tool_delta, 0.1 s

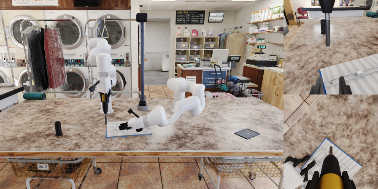R -240 361 1189, 0 100 0, -74 0 67, 36. L -124 551 1175, -94 31 16, 17 1 98, 26. Camera 627, 0 27 96, 100 0 0

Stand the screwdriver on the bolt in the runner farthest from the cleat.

R489485508500500518490 L500500500
